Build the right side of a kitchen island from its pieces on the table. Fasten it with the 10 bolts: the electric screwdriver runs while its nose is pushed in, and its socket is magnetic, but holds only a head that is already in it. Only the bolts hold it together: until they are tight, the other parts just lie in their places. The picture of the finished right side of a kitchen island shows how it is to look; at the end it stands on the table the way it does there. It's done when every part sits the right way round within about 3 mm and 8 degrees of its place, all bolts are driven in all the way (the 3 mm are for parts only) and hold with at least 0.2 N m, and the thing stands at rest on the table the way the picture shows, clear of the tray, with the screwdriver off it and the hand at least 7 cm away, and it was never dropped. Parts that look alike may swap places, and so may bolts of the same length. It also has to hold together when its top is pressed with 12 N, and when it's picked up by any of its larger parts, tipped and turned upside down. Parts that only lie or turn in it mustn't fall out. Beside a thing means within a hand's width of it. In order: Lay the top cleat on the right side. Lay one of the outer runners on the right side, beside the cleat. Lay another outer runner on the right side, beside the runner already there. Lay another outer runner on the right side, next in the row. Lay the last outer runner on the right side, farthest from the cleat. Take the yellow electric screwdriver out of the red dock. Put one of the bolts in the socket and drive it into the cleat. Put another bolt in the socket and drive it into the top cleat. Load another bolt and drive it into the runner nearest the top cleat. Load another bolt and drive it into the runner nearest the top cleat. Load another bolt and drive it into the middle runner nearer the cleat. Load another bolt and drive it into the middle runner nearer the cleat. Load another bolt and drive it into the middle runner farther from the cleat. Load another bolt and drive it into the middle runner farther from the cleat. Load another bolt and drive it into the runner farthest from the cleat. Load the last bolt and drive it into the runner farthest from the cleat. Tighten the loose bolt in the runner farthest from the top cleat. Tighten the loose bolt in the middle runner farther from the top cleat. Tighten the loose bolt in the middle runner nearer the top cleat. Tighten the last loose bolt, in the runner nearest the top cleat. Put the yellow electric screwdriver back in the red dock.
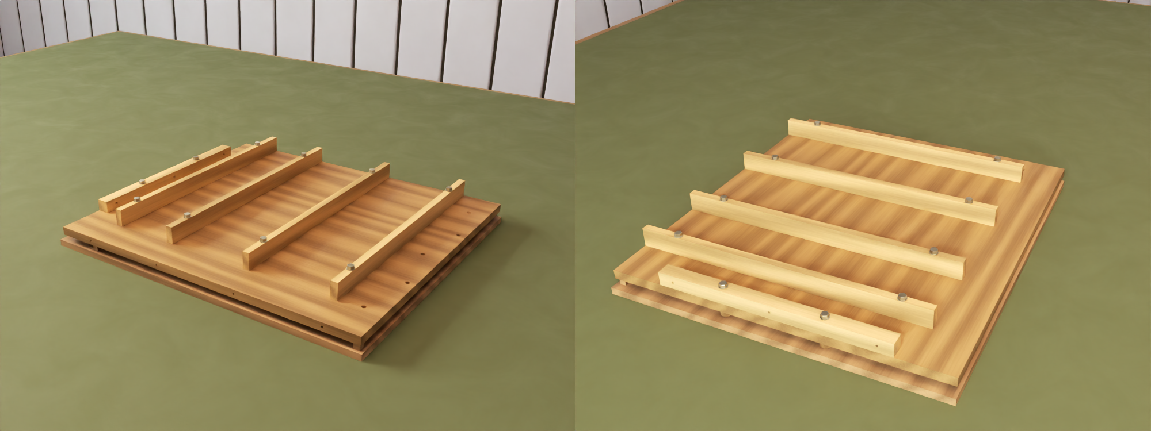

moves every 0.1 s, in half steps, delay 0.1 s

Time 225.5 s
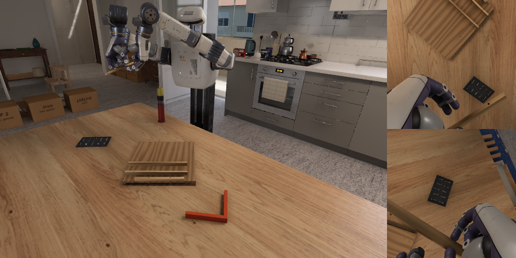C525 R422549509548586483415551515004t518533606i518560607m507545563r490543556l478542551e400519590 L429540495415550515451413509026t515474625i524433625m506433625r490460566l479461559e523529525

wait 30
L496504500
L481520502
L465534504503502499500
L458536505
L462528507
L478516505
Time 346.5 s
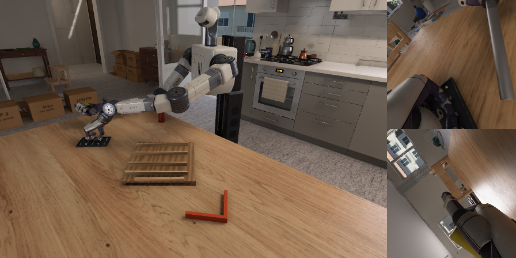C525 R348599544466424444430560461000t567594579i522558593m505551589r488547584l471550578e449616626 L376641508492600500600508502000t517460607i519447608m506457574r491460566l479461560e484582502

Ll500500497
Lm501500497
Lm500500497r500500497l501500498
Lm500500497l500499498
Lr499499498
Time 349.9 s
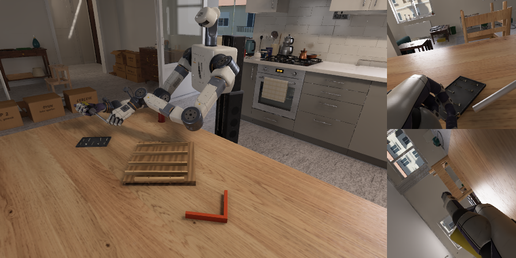C525 R348599544466424444430560461000t567594579i522558593m505551589r488547584l471550578e449616626 L395625525449586501543524587000t518460606i520448608m506455563r490457556l478458551e501607504

L491498505500500500500t501494497
L494498504
hold
hold
hold
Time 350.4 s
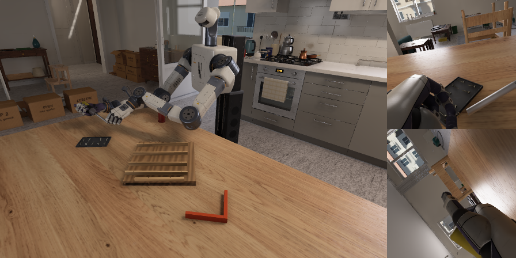C525 R348599544466424444430560461000t567594579i522558593m505551589r488547584l471550578e449616626 L393625525449586501543524587000t518460606i520448608m506455563r490457556l478458551e499607505

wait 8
Li500506496
hold
Lt502494497
Li501505496
hold
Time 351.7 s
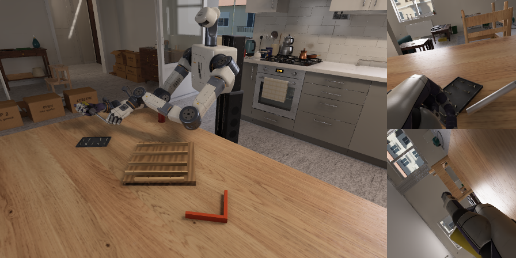C525 R348599544466424444430560461000t567594579i522558593m505551589r488547584l471550578e449616626 L393625525449586501543524587000t518460606i519448608m506455563r490457556l478458551e499607505

L496506500e496496498
L491514500
L491514500
L493508501
hold
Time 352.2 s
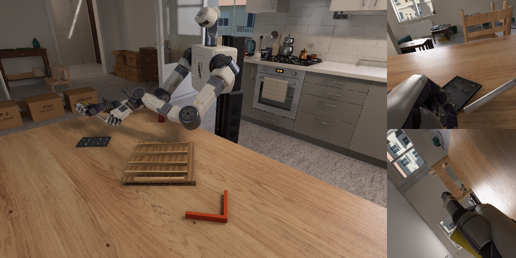C525 R348599544466424444430560461000t567594579i522558593m505551589r488547584l471550578e449617626 L392627525449586501543524587000t518460606i519448608m506455563r490457556l478458551e498607506

hold
hold
Lt500495497
hold
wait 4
Lt501494497i502507496
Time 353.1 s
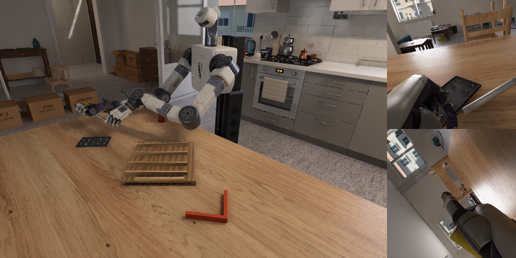C525 R348599544466424444430560461000t567594579i522558593m505551589r488547584l471550578e449617626 L391627525449586501543524587000t518460606i519448608m506455563r490457556l478458551e498606506

L497498501t501489494i502510493m500500501
L495498502t501488493i502512492
L493496506t502487492i501513491
L493498506
L494496504m500500499
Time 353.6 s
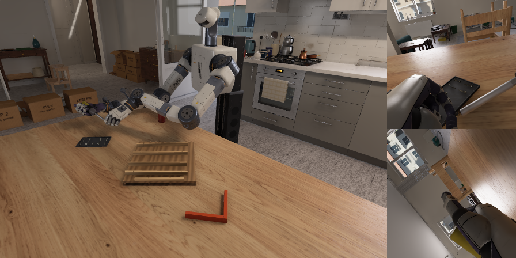C525 R348599544466424444430560461000t567594579i522558593m505551589r488547584l471550578e449617626 L390627526449586501543524587000t518460606i519448608m506455563r490457556l478458551e497606507

L494496504
L490496507t502487492
L487496509
L486494511
L486492511
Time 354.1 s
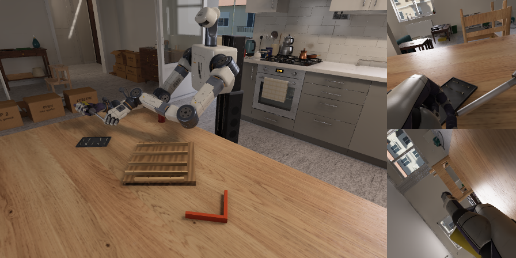C525 R347598544467424444430559461000t567594579i522558593m505551589r488547584l471550578e448616627 L388627527450586501543524587000t517460606i519448608m506455562r490457556l478458551e495606508

L489492510i503513491
L488492512
hold
hold
hold
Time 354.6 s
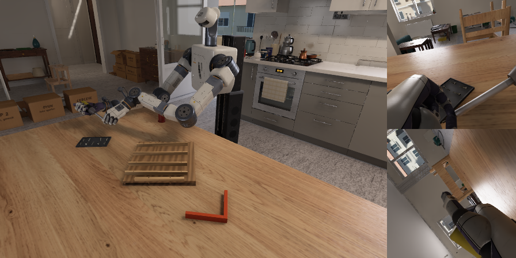C525 R347598545467424444430559461000t568594579i522558593m505551589r488547584l471550578e448616627 L387627528450587501543524587000t517460606i519448608m506455562r490457556l478458551e494605510

hold
hold
hold
hold
hold
